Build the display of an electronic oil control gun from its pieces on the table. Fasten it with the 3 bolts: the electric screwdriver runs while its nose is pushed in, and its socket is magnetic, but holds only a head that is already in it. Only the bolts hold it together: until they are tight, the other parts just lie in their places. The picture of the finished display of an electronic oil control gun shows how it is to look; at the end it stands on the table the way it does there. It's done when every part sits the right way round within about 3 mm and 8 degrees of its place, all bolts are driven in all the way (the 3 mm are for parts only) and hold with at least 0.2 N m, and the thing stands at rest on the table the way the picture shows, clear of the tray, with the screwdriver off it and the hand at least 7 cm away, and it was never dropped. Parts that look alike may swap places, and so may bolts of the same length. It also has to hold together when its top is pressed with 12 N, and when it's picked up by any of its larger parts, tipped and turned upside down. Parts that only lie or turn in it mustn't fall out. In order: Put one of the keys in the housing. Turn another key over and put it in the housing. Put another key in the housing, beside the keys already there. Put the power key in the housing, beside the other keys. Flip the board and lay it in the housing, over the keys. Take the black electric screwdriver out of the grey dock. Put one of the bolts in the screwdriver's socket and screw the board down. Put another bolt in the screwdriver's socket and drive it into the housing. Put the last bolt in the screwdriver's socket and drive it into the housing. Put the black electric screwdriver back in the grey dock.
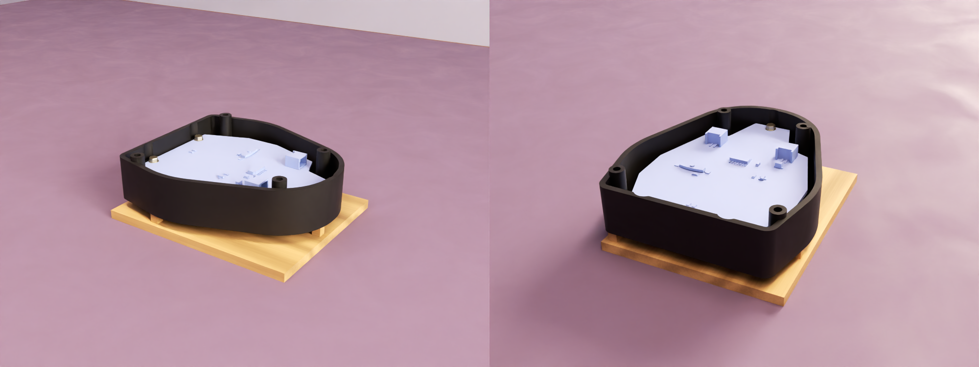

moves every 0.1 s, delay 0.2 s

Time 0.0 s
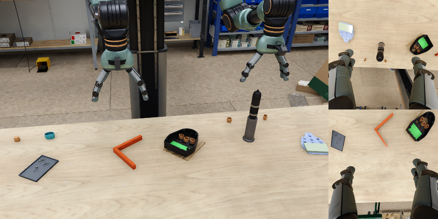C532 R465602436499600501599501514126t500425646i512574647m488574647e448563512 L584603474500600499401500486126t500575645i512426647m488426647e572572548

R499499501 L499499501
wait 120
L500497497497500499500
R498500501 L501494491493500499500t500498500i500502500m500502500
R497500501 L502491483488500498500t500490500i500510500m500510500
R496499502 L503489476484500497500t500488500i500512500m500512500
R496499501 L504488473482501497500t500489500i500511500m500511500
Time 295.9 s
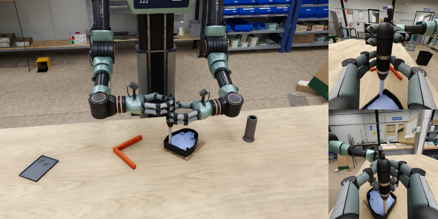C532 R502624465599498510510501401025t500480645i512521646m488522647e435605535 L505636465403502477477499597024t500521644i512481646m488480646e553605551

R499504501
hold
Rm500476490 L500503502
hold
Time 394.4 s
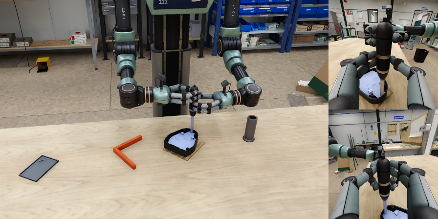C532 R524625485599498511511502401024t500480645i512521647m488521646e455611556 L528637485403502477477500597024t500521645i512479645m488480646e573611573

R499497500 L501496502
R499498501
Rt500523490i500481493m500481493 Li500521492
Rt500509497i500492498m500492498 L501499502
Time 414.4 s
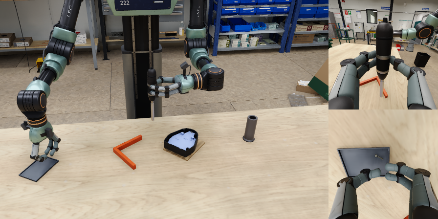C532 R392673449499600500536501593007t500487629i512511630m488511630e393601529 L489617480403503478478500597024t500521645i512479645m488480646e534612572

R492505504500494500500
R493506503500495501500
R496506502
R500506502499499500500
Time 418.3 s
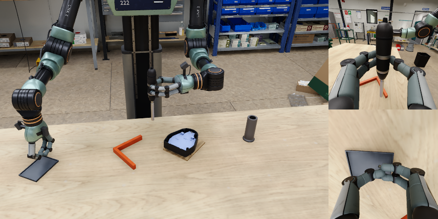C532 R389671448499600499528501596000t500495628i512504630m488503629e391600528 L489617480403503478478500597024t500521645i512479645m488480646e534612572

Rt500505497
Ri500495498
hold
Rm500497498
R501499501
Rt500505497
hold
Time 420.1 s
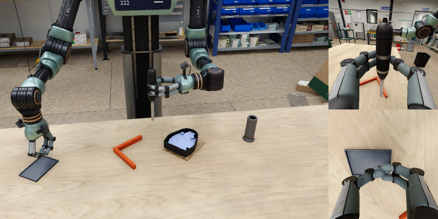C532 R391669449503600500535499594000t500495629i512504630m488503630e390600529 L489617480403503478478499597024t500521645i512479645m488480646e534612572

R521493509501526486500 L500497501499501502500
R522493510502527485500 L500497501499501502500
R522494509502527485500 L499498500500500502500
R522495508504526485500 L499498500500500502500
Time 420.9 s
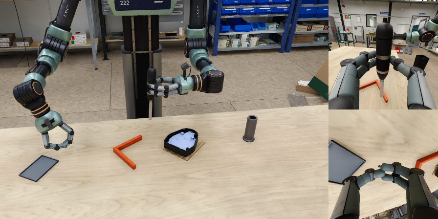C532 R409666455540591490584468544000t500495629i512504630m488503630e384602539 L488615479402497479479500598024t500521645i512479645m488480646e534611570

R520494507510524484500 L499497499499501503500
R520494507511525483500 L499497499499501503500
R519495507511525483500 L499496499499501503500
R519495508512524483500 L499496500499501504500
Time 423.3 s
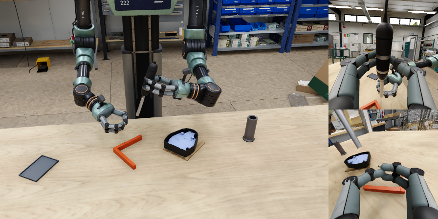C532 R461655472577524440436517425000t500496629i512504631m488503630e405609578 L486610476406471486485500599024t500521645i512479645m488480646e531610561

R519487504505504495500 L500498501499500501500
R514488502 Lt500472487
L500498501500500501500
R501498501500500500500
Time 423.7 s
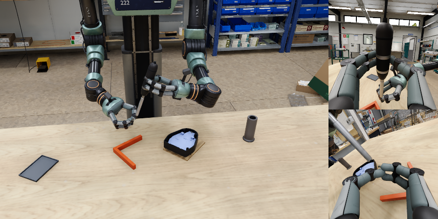C532 R470650473573522435432535435000t500496629i512504631m488503630e415608584 L486610476406469486485501599024t500521645i512479645m488480646e531610561

R500499501
hold
L500499502
hold
hold
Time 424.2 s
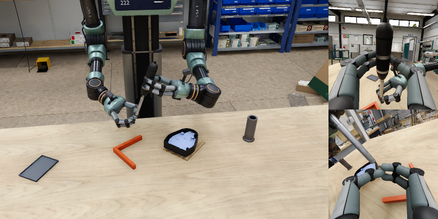C532 R471649473573522435432535436000t500496629i512504631m488503630e417608585 L486610476406468486486500599024t500521645i512479645m488480646e531610561

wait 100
R502497503
R505494505
R505493504
R502494503
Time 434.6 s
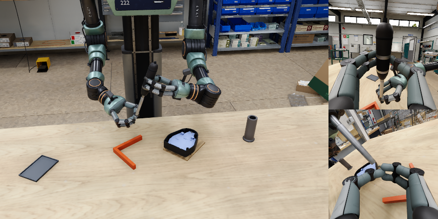C532 R471649474573522435432535435000t500496629i512504631m488503630e418608585 L486610476406469486485500599024t500521645i512479645m488480646e531610561

hold
hold
R500499501
hold
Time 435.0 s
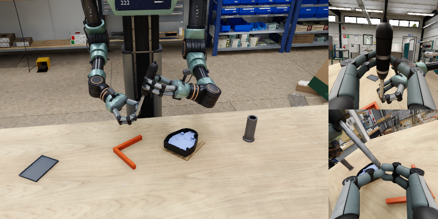C532 R472647475573522435432535435000t500496629i512504631m488503630e419608586 L486610476406468486486500599024t500521645i512479645m488480646e531610561

hold
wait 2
L499499501
hold
hold
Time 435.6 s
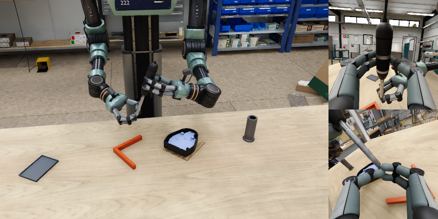C532 R472647475573522435432535435000t500496629i512504631m488503630e419608586 L486610476406469486486500599024t500521645i512479645m488480646e531610561

hold
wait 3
L500499501
R500499501501500499500
R501499502504501496500
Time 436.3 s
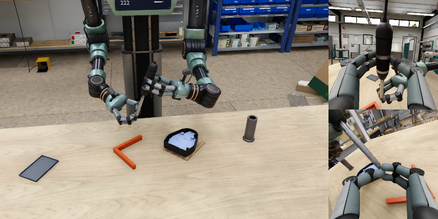C532 R472647475573522435432535435000t500496629i512504631m488503630e419608586 L486610476406469486486500599024t500521645i512479645m488480646e531610561

R501499502507503493500 L499499501
R501499502509503492500
R501499502510503491500
R501499501509503491500
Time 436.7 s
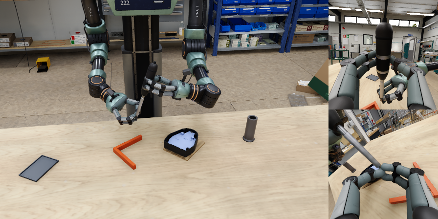C532 R473647475573522435433545440000t500496629i512504631m488503630e419608587 L486610476406469486486500599024t500521645i512479645m488480646e531610561

R501499501509502493500
R501499501507497497500m500498499 L500499501
R500499501505492500500
R499499501504490501500
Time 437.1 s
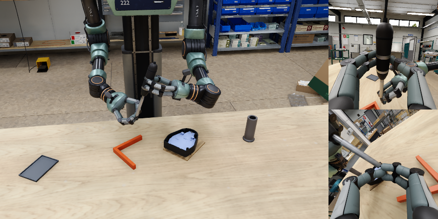C532 R473647475574523436438559449000t500496629i512504631m488503630e420608587 L486610476406469486485500599024t500521645i512479645m488480646e531610561

R498499500504490501500 L499499501
R498499500504490502500 L499500501
R499499500504490502500
R499498501504490501500 L500498501
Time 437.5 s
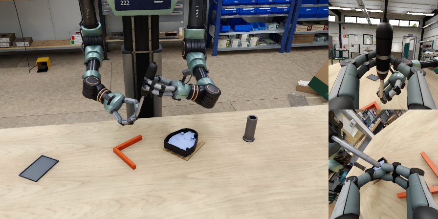C532 R473647475581527449444562445000t500496629i512504631m488503630e415609581 L486610476406469486485500599024t500521645i512479645m488480646e531610561

R500498501504490501500
R500498500505490502500 L500499501
R500498500505490502500
R499498500504490502500t500505496i500495497m500495497
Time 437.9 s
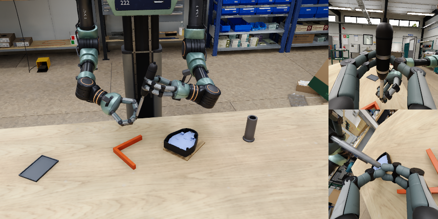C532 R473647475587532463452565441000t500496629i512504631m488503630e411611574 L485610476406469486485500599024t500521645i512479645m488480646e531610561

R499498500504490501500t500501499i500498499m500499499
R499498501504490501500t500502499 L499499502
R499498500504490502500m500499499
R500498500504490502500t500503498m500498499
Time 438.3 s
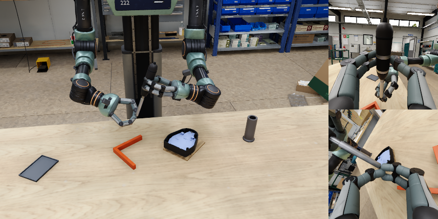C532 R472647475591536479459568439000t500496629i512504630m488503630e408611566 L486610476406469486485500599024t500521645i512479645m488480646e531610560

R500498500504490501500i500497498
R500499500505490501500
R500499500505490502500m500497498
R500498500504490502500 L500499501
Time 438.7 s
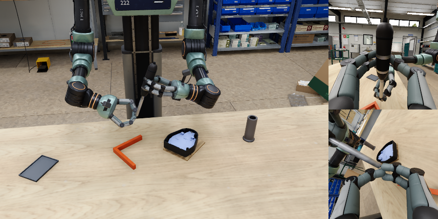C532 R472646476592539495467571438000t500496629i512504631m488504630e408611557 L485610476406469486485500599024t500521645i512479645m488480646e531610561

R500497501504490502500
R500497501504490502500
R500499500504490502500
R500499500504490501500
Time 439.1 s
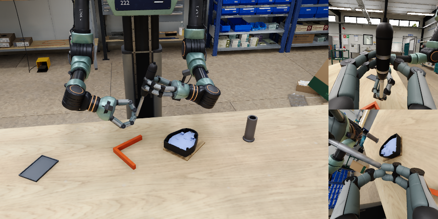C532 R472646476591541511474574438000t500496629i512504630m488503630e409610548 L485610476406468486485500599024t500521645i512479645m488480646e531610561

R500499500505491501500
R500498500506491500500
R500499500507491499500
R500499501507491499500
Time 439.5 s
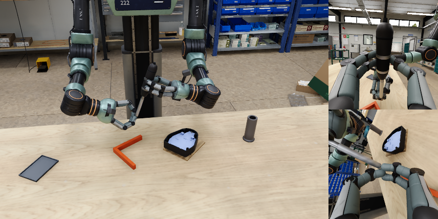C532 R471646476587541527482578441000t500496629i512504630m488503630e412608539 L485611476406469486485500599024t500521645i512479645m488480646e531610561

R500499501507491499500
R500499501507491498500t500503497
R500499501506491498500i500496498
hold
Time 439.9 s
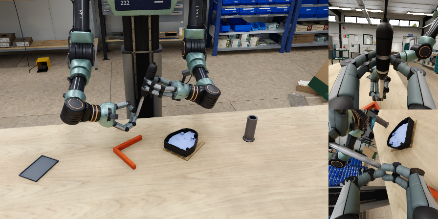C532 R471646476584535542491585448000t500496629i512504630m488503630e415605528 L485611476406469486485500599024t500521645i512479645m488480646e531610561

R500498501501498500500t500504497m500497498
hold
hold
hold
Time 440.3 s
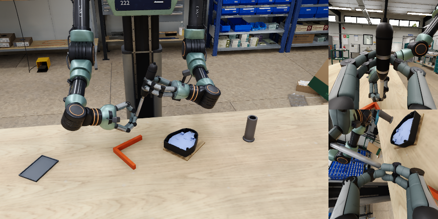C532 R471646476581531549496587451000t500496629i512504630m488503630e417601522 L485611476406469486485500599024t500521645i512479645m488480646e531610561

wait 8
Rt500503498i500497498m500497499
Rm500498499
R500500501500501500500t500502499i500498499
R500501502499503500500m500499499
R499502502498505500500
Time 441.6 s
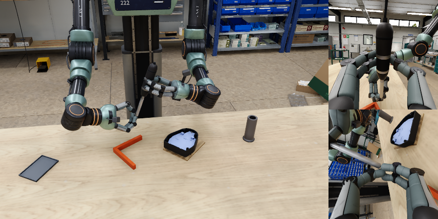C532 R471646476581531549496587451000t500496629i512504630m488503630e417601522 L485611476406469486485500599024t500521645i512479645m488480646e531610561

R498504502498507500500
R498506502497508500500t500502499
R498506502497508500500m500499500 L500497501
R498505502498508500500t500502499
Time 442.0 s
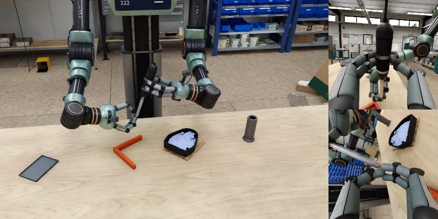C532 R471647476584532543493586450000t500495629i512504631m488504630e415604526 L485611476406469486485500599024t500521645i512479645m488480646e531610561

R498505501498507500500
R498505501498506499500
R499504501498505499500t500501499
R499502501499503500500i500501500
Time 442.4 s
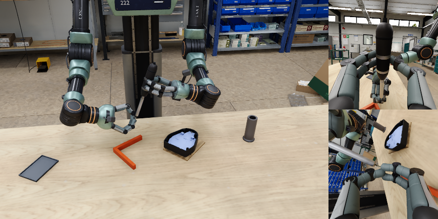C532 R471650476588534532487584448000t500496629i512503630m488504631e412606532 L485610476406468486486500599024t500521645i512479645m488480646e531610561

R499500501499502500500
hold
Ri500499500
Ri500499500
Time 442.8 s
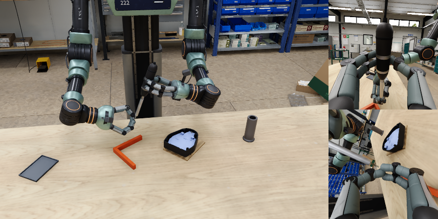C532 R470651476590534527485583447000t500496629i512503630m488504631e411607535 L485610476406469486486500599024t500521645i512479645m488480646e531610561

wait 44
R497499500499502500500t500500499i500501500m500500499 L500499500500500499500
R492498499498505500500t500496500i500505501m500503500 L501500498500500498500
R487498497495508500500t500492501i500509501m500507500 L502502495500499497500
R484498493492509500500t500484502i500517501m500513500 L503504493501499496500
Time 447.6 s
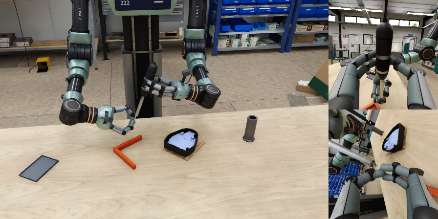C532 R470651475591534525484583446000t500496629i512502630m488504630e410608536 L485611476406469486486500599024t500521645i512479645m488480646e531610561

R491499489487504501500t500493500i500507500m500507500 L505505490501498495500
R505501485482495502500t500489501i500511500m500512500 L507506487501498493500
R516503483479489504500t500496500i500504500m500506501 L509508485501498492500
R520505482478487505500t500489501i500512500m500512500 L510509484501498492500
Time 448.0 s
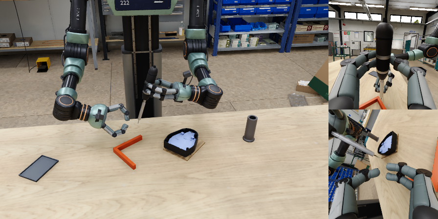C532 R464651472592537512478576439014t500483630i512515631m488514630e405608541 L487613472405475484484500599024t500521645i512479645m488480646e532609558

R520505482477487505500t500496500i500504500m500505500 L509509484501498492500
R518504483478487505500t500490499i500511500m500511500 L507509484502498492500
R518504483478487505500t500496500i500504500m500504500 L506508485502497492500
R519503482477487505500t500491502i500511505m500511505 L506508486501498492500
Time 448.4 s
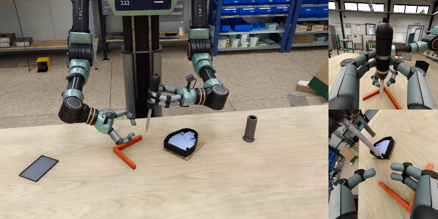C532 R472654464587546515488551415032t500475630i512524631m488524631e413606532 L490617465403486482481500598024t500521645i512479645m488480646e536608553

R518503483478487505500t500496501i500504500m500503500 L506507489501498493500
R517504484479488505500t500494504i500510509m500510509 L505505490501498494500
R514503486483491504500t500494507i500509510m500509510 L503504493501499496500
R511502490487493503500t500484513i500515512m500516512 L501502495500499497500
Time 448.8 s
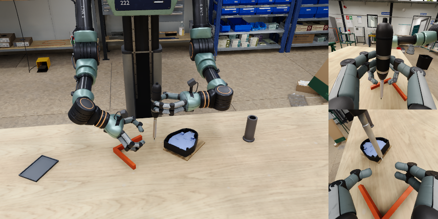C532 R479656456581557515504520402048t500467631i512533634m488532633e422602524 L493621458402498478478500598024t500521645i512479645m488480646e538606548

R507501495492496502500t500477511i500518507m500519507 L500501498
Rt500476506i500524503m500524503 L500499501500500499500
Rt500477502i500524501m500524501
Rt500485501i500517500
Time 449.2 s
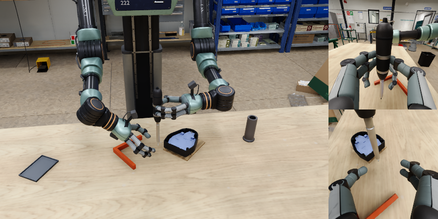C532 R484658451576563512514501401081t500451644i512549646m488549646e426600520 L494624455403502477477501597024t500521645i512479645m488480646e539605546

Ri500509500
Rt500495499m500502500
B500506500
B500520500
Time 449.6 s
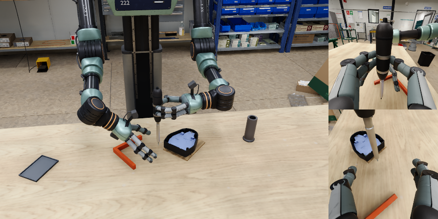C532 R484658451576564511514500401126t500428646i512574647m488573646e426600520 L494623456403503477477501597024t500521645i512479645m488480646e539605546

B500535501
L506499502 B500544501
B500543501
B500534501
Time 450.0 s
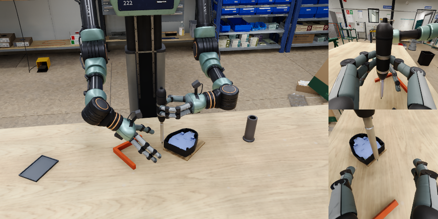C532 R490658452577563511514501401126t500425645i512574647m488574646e434600521 L500623456403503477477501597024t500521645i512479645m488480646e546605547

B500517501
hold
hold
hold
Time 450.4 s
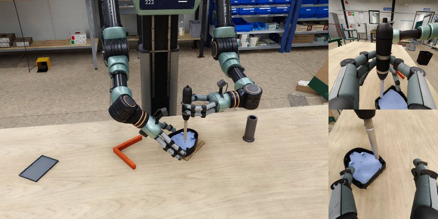C532 R509658454576564511514501401126t500425645i512574647m488574647e449600523 L519624459403502477477500597024t500521645i512479645m488480646e561605549

hold
hold
hold
hold
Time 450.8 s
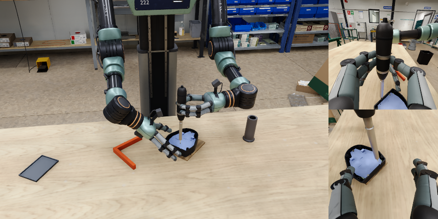C532 R505658454577563511514501401126t500425645i512574647m488574647e448600523 L515624458403503477477501597024t500521645i512479645m488480646e560605549

hold
hold
hold
hold
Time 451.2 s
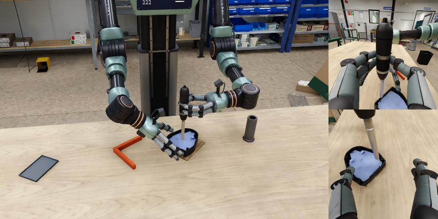C532 R506658454576564511514501401126t500425645i512574647m488574647e448600523 L516624459403503477477501597024t500521645i512479645m488480646e560605549

hold
hold
hold
hold
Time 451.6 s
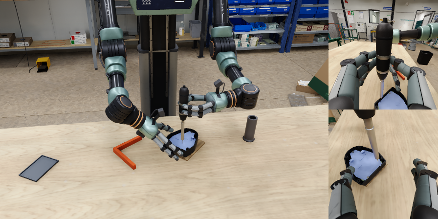C532 R506658454576564511514501401126t500425645i512574647m488574647e448600523 L516624459403503477477501597024t500521645i512479645m488480646e560605549

hold
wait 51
Rt500501500i500499500m500499500
R499501501t500510500i500490500m500491500 L499502501
R498504501500499500500t500513500i500488499m500488500 L498508500
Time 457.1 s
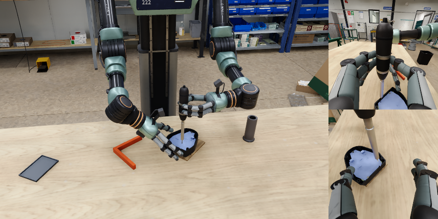C532 R506658454576564511514501401126t500425645i512574647m488574647e448600523 L516624459403503477477501597024t500521645i512479645m488480646e560605549

R497507501t500512500i500490499m500489500 L498511499
R498507500t500508500i500490499m500489500 L498510499
R499506500t500506500i500488500m500489500 L499507500
R500505501499499500500t500505500i500488500m500489500 L499506502
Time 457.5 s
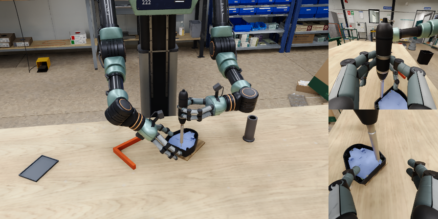C532 R505661454576564512515501401106t500439645i512561647m488561647e448599522 L515628458403503477477501597024t500521645i512479645m488480646e560604548

R500503502t500505500i500488500m500489500 L500504503
R500500501500500500500t500507500i500488500m500489500
Rt500508500i500488500m500489500
Rt500509500i500488500m500488500
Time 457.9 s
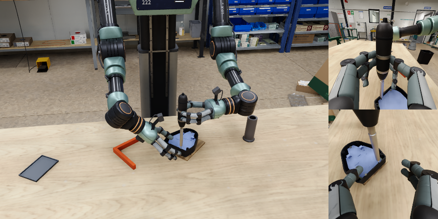C532 R505663454576564513516500401085t500445646i512547646m488548647e448598520 L515630458403503477477501597024t500521645i512479645m488480646e560604547

Rt500509500i500495500m500495500
Rt500509500i500495500m500495500
Rt500508500m500496500
Rt500500499i500499500m500499500 Li500522491
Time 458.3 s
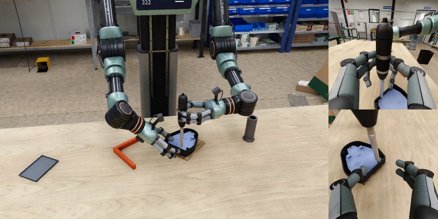C532 R505663454576564513516500401064t500456646i512536647m488537647e448598520 L515631458403503477477501597024t500521645i512479645m488480646e560604547

Rt500503499i500495499m500495499
Rt500505499i500494499m500494499
hold
Rt500505500
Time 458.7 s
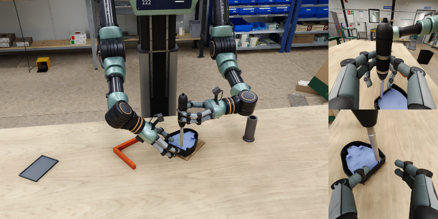C532 R505663454576564513516500401055t500460645i512532646m488533646e448598520 L515631458403503477477501597024t500521645i512479645m488480646e560604547

Rt500502501i500504501m500503501
hold
hold
hold
